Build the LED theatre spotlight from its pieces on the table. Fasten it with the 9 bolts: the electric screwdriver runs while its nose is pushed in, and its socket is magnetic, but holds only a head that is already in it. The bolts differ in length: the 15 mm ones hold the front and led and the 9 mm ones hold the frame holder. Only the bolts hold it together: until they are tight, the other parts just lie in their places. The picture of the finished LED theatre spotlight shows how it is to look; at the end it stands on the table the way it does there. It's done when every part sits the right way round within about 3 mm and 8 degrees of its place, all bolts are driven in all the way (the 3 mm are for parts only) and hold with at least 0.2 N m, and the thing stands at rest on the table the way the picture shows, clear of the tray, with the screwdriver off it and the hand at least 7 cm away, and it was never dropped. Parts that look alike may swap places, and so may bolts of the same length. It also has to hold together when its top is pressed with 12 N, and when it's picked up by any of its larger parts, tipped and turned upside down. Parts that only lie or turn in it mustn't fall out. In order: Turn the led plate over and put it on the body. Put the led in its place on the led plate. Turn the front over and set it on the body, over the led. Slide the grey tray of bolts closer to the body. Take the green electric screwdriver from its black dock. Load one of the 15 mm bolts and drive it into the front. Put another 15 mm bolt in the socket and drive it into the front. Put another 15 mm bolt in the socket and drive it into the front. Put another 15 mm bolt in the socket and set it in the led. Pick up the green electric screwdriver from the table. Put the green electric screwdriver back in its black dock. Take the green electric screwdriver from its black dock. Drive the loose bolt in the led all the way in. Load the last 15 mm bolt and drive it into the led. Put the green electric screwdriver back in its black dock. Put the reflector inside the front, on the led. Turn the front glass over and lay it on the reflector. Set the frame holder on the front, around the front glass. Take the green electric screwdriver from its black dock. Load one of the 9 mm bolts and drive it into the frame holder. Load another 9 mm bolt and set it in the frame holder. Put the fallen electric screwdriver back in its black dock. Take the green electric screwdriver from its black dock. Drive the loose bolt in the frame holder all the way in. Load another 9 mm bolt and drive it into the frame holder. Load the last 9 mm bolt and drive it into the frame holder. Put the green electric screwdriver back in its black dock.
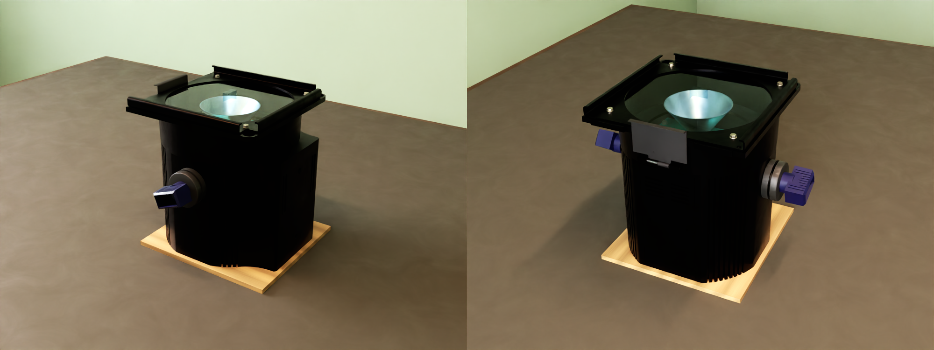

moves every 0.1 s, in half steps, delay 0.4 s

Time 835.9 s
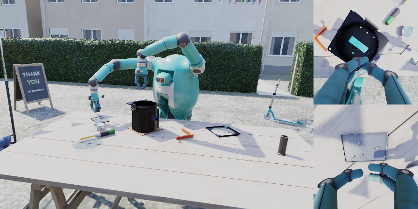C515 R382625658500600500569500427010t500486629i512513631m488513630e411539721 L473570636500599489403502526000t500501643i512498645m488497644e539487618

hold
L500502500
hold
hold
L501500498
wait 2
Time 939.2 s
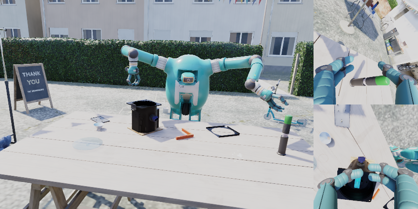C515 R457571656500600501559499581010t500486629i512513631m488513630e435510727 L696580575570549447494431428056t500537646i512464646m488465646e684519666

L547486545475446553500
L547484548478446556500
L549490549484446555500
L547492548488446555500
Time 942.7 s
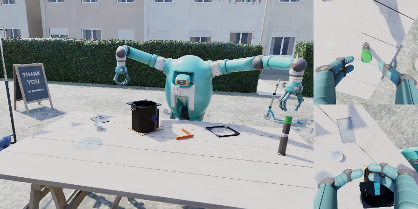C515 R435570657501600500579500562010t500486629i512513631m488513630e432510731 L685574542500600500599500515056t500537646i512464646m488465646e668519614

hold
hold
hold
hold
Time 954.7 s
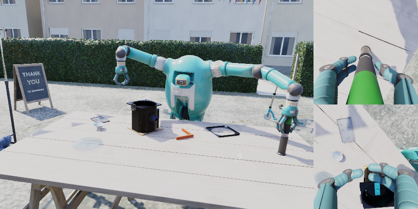C515 R435570656501600501579499562010t500486629i512513631m488513630e432510731 L686607541499600501599501514040t500529645i512471646m488471646e668533612

Lt500481493i500516496m500516496
Li500516495
Lt500480492
hold
hold
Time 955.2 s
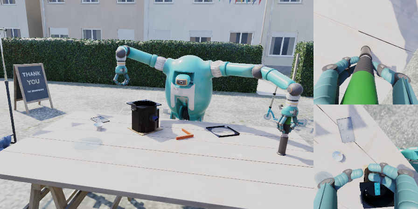C515 R435570656501600501579499562010t500486629i512513631m488513630e432510731 L686607541499600501599501514027t500522644i512478645m488477645e668533612

Lm500516495
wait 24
Lt500481493
Re497508500
Re496518499 Le498494499
Re493522500
Re494518501
Re494522498 Lt500480492e496502499
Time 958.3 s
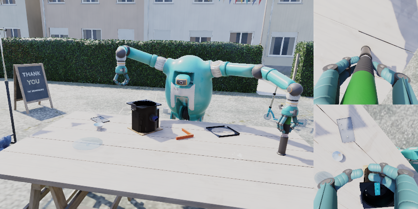C515 R435570656501600501579499562010t500486629i512513631m488513630e432510731 L686607541499600501599501514026t500522644i512478646m488478646e668533612

Re496522502
Re497520500
Re493528493 L500506503
Re495524497
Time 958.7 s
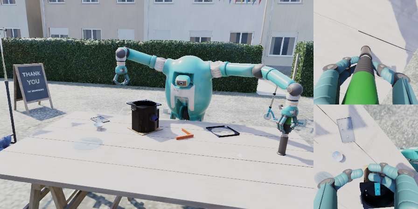C515 R435571656501600501578499562010t500486629i512513631m488513630e431514730 L686607541499600501599500514026t500522644i512478646m488478646e669532611

L500498500
hold
hold
hold
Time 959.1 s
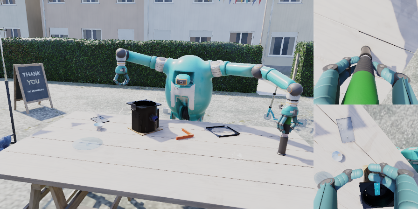C515 R435571656501600501579499562010t500486629i512513631m488513630e430519730 L686607541499600501599501514026t500522644i512478646m488478646e667533611

hold
hold
hold
hold
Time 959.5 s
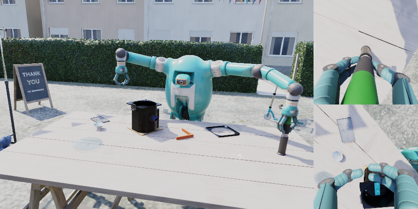C515 R435570656501600501579499562010t500486629i512513631m488513630e430521730 L686607541499600501599501514026t500522644i512478646m488478646e667533611

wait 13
Lm500517494
hold
L500492500
L500482500
L500462500
L500440500
L500426500
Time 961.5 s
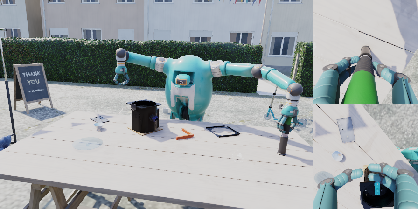C515 R435570656501600501579499562010t500486629i512513631m488513630e430521730 L686607541499600501599501514026t500522644i512478646m488478646e667532611

L502422501
L502424501503500500500
L501422498
L487428501
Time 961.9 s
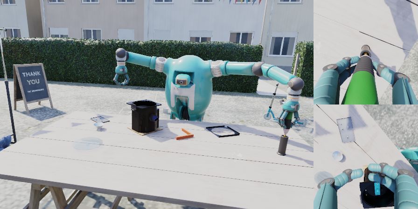C515 R435570656501600501579499562010t500486629i512513631m488513630e430521730 L686598541499600501599501514026t500522644i512478646m488478646e668529612

L464442514
L437458527502500501500
L416472534502498504500
L403478537
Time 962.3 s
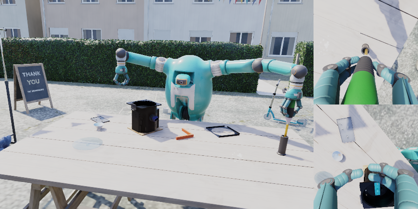C515 R435570656501600501579499562010t500486629i512513631m488513630e430521730 L686581541499600502599500514026t500522644i512478646m488478646e667523612

L400478538502500504500
L399476540504500505500e509480518
L400478542504500505500
L400478542
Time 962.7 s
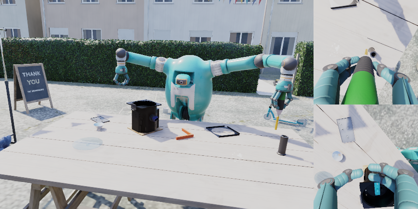C515 R435570656501600501579499562010t500486629i512513631m488513630e430521730 L671573547499600503599501515026t500522644i512478646m488478646e673516619

L402480539502500504500
L402480536504500505500
L400482538504500505500
L399482540504500505500
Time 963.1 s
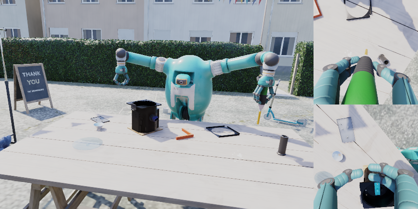C515 R435570656501600501579499562010t500486629i512513631m488513630e430521730 L650569556497600504599503515026t500522644i512478646m488478646e676512624

L401482541e478488482
L402484539502500504500
L403482537502500504500
L406482537505500503500
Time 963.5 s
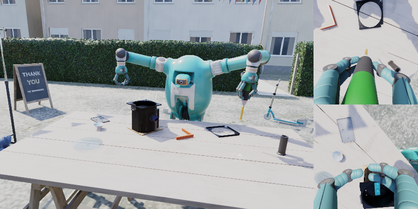C515 R435571656501600501579499562010t500486629i512513631m488513630e430521730 L628565564494600506599505515026t500522644i512478646m488478646e674511623

L407476540
L407474540502500504500e459484474
L405474541
L405476539502500504500
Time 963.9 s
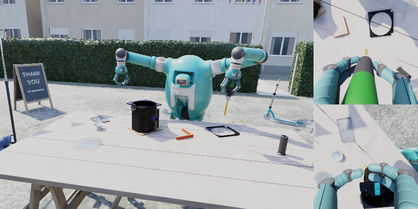C515 R435571656501600501579499562010t500486629i512513631m488513630e430521730 L607562573492599508599507515026t500522644i512478646m488478646e669509618

L402480536504500505500
L400484535e436486470
L402484536502500504500
L402480539
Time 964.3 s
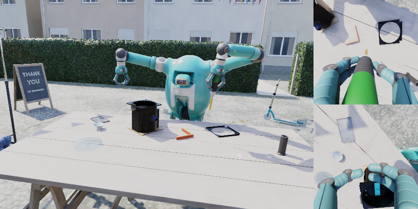C515 R435571656501600501579499562010t500486629i512513631m488513630e430521730 L586557582490599509599508515026t500522644i512478646m488478646e659507611

L402476539501500506500
L402478539i500515495e421482487
L402480539502500504500
L402478539502500504500
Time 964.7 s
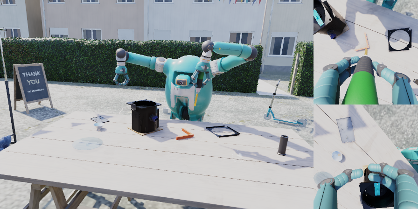C515 R435571656501600501578499562010t500486629i512513631m488513630e429521730 L564554590488599512598510515026t500522644i512478646m488478646e645504604

L402480539502500504500e414486501
L402478539502500504500
L403476537502500504500
L406480537502500504500e411488516
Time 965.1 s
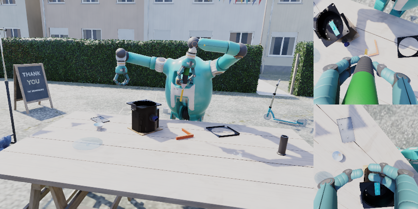C515 R435570656501600501578499562010t500486629i512513631m488513630e430521730 L545549597486598512598512515026t500522644i512478646m488478646e627501601

L405480539502500504500
L418482533
L442486523500500503500
L468490512
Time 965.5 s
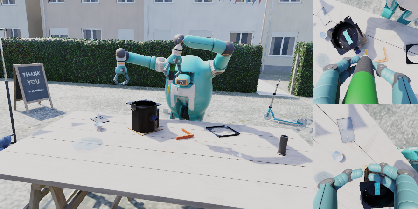C515 R435571656501600501579499562010t500486629i512513631m488513630e430521730 L521545607484598515598514515026t500522644i512478646m488478646e607499602

L488496504
hold
hold
Lt500481493
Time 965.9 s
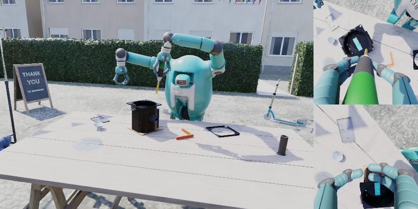C515 R435571656501600501579499562010t500486629i512513631m488513630e430521730 L505542613482597516598515516026t500522644i512478646m488478646e590497607

hold
hold
hold
Lt500480492
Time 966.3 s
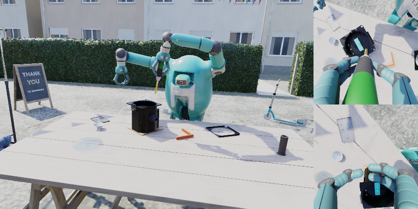C515 R435570656501600501578499562010t500486629i512513631m488513630e430521730 L505542613482597516598516516026t500522644i512478646m488478646e589497607

hold
B500497497
B502492489
B504484480
B506477472
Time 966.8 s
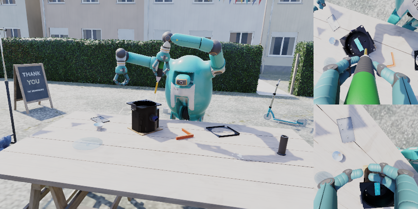C515 R435570656501600501579499562010t500486629i512513631m488513630e430521730 L505542613482597516597516516026t500522644i512479646m488478646e589498607

L493498503 B507472465
B508469460
B508467459
B508468460
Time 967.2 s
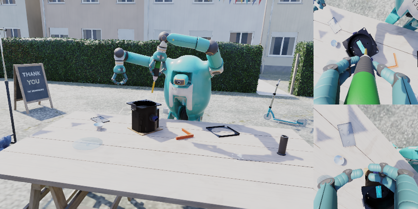C515 R429570662500600501581499559010t500486629i512513631m488513630e427521735 L497541616482597517598516512026t500522644i512479646m488478646e583497607

B507470462
B506474467
B505480475
B503488484
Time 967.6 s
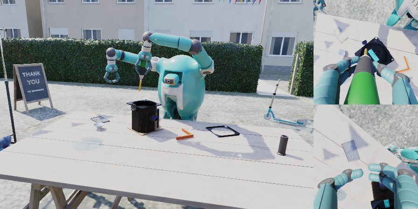C515 R410570682501600500587499549010t500486629i512513631m488513630e418521753 L472541629484597519599516500026t500522644i512479646m488478646e558497609

B501495493
hold
hold
hold
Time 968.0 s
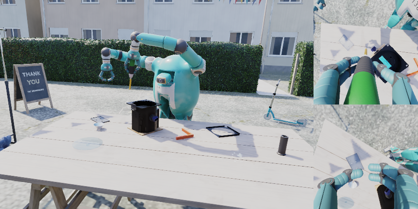C515 R398571699501600500592499540010t500486629i512513631m488513630e412521771 L455541640487597520598515491026t500522644i512479646m488478646e537497613

Li500514496
hold
hold
hold
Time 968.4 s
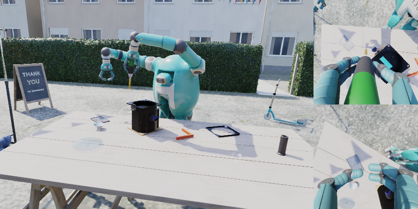C515 R398570700501600500592499540010t500486629i512513631m488513630e412521773 L455541640486597520598516490026t500522644i512479646m488478646e534497613

Li500515495
hold
hold
hold
hold
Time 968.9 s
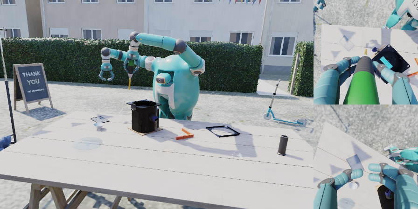C515 R398570700501600500592499540010t500486629i512513631m488513630e412521773 L454541641486597520598516490026t500522644i512479646m488478646e534497613

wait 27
R500502500500502500500
R495512494500518500500 L499492502499500502500
R490526486499538502500 L499490502
R482546473498564503500 L499492502499500502500
R474564465498586503500
R471574461496596502500 L500496500
R471576461494600501500
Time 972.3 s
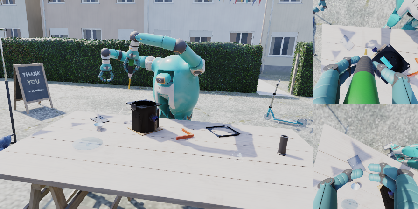C515 R397572699501600500595499531010t500486629i512513631m488513630e411521772 L454541641486597520598516490026t500522644i512479646m488478646e534497613

R471572461493600503500
R471572461493600503500e490534462
R471574461494600501500 L500498500
R473576462493598500500
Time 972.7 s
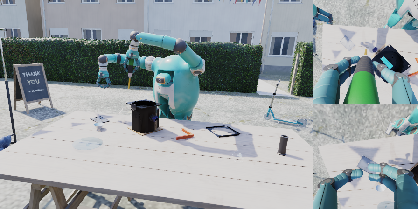C515 R392586691499600499595501468010t500486629i512513631m488513630e409528766 L454540641485597519598517490026t500522644i512479646m488478646e534497613

R473574462493598500500
R473572462493600500500
R473572462490600500500
R475572463490598500500e505540457
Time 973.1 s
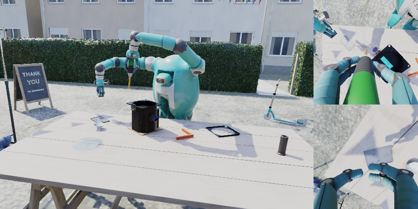C515 R385603683496600497547499412010t500486629i512513631m488513630e406536757 L454540641485597519598517490026t500522644i512479646m488478646e534497613

R475570466491592499500
R476568468491580499500
R484568481494550498500
R493560493497522500500
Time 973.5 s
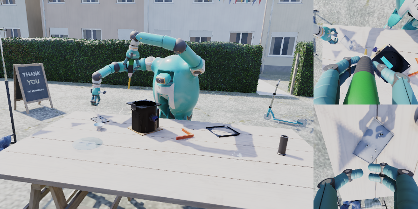C515 R379619674494600495474493404010t500486629i512513631m488513630e406547748 L454540641485597519598517490026t500522644i512479646m488478646e534497613

R498548499
R502536501
R502520501
hold
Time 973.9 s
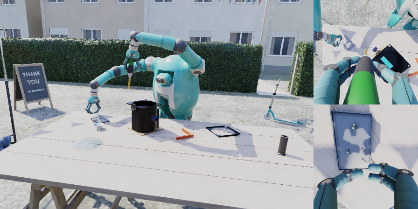C515 R375634669493600494432491427010t500486629i512513631m488513630e409556739 L454540641485597519598517490026t500522644i512479646m488478646e534497613

hold
Li500514496
hold
hold
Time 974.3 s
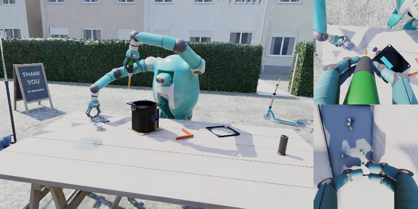C515 R375640669492599494431490428010t500486629i512513631m488513630e410560737 L454540641485597519598517490026t500522644i512479646m488478646e534497613

hold
hold
hold
hold
hold
